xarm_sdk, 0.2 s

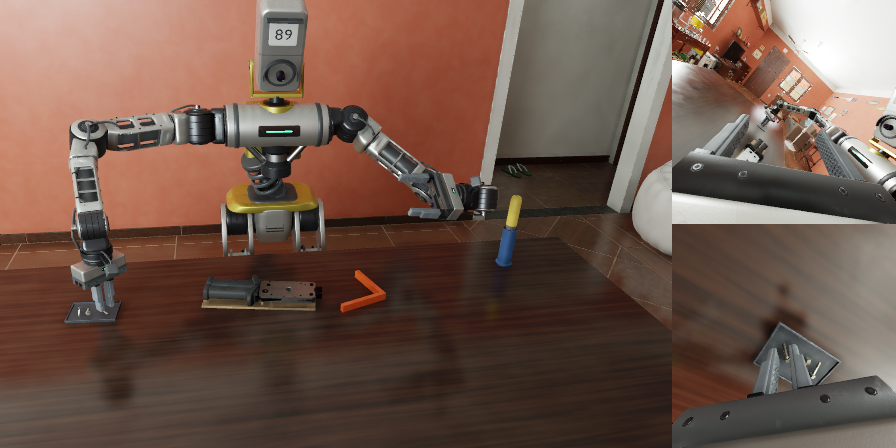R 436 -457 33, 0 0 -100, 67 -74 0, 16. L 487 262 307, 7 -99 12, -88 0 48, 92. Base. Camera 1651 -191 823, -87 21 -44, 21 98 5
right.set_servo_cartesian([435.8, -456.6, 32.8, -179.9, 0.0, 42.5])
right.set_gripper_position(121)
left.set_servo_cartesian([486.7, 262.0, 307.4, 76.4, -60.2, 15.6])
left.set_gripper_position(709)
base.move(0.0, 0.0, 0.0)

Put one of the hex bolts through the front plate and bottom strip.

right.set_servo_cartesian([436.0, -457.3, 17.3, -179.9, 0.0, 43.1])
left.set_servo_cartesian([486.6, 262.0, 307.5, 76.4, -60.2, 15.6])
